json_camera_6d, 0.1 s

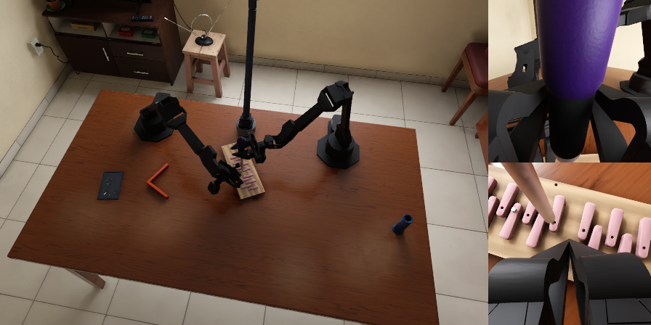R -22 62 1597, 46 15 88, 63 64 -44, 0. L -43 -48 1478, -97 22 -12, -25 -80 54, 29. Camera 1395, -1 -55 -83
{"right": {"position": [-0.022, 0.062, 1.597], "rotation": [0.629, -0.751, -0.203, 0.627, 0.644, -0.438], "gripper": 0.000}, "left": {"position": [-0.043, -0.048, 1.478], "rotation": [-0.020, -0.555, -0.832, -0.247, -0.803, 0.542], "gripper": 0.029}}

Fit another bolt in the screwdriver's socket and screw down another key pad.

{"right": {"position": [-0.022, 0.062, 1.597], "rotation": [0.629, -0.750, -0.204, 0.627, 0.645, -0.438], "gripper": 0.000}, "left": {"position": [-0.041, -0.048, 1.476], "rotation": [-0.015, -0.552, -0.834, -0.254, -0.804, 0.537], "gripper": 0.019}}
